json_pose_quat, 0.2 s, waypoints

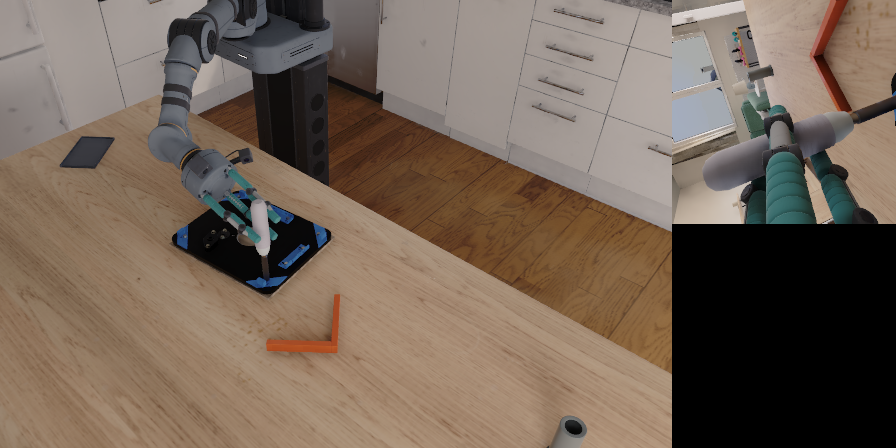R 572 659 917, -1 97 -26, 50 -22 -84, 45. Base. Camera 1112 1354 1651, -56 -53 -64, -68 73 0
{"arm": {"position": [0.572, 0.659, 0.917], "rotation": [0.589, -0.765, -0.209, -0.156], "gripper": 0.045}, "base": [0.000, 0.000, 0.000]}

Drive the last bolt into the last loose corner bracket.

{"arm": {"position": [0.571, 0.660, 0.906], "rotation": [0.583, -0.770, -0.209, -0.154], "gripper": 0.030}}
